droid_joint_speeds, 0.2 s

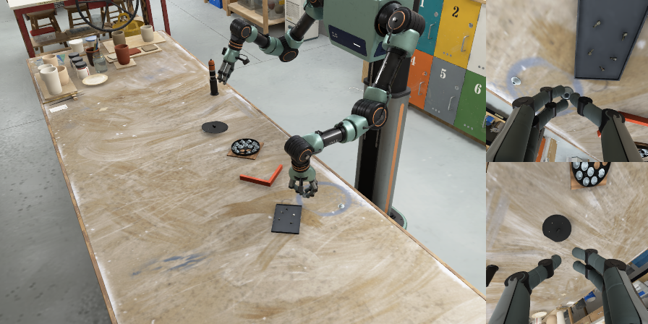R joints 12 31 120 26 -107 -27, 503 -357 256, 36 -10 -93, 74 64 22, 16, tips 0 -17 146, 12 16 147, -12 16 147. L joints 30 13 62 20 -107 136, 514 308 76, -24 -18 -96, 76 -64 -7, 4, tips 0 13 146, 12 -11 147, -12 -5 146. Torso joints 781. Base. Camera 1242 1383 1108, -34 -75 -57, -89 45 -6

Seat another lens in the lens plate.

[0.01, -0.03, 0.01, -0.03, -0.02, -0.01, 0.87, 0.000, 0.000, 0.000, 0.000, 0.000, 0.000, 0.000, 0.000, 0.000, 0.00, 0.01, -0.01, 0.01, 0.01, -0.01, 1.00, 0.000, 0.000, 0.000, 0.000, 0.000, 0.000, 0.000, 0.000, 0.000, 0.000, 0.000, -0.280, -0.01]
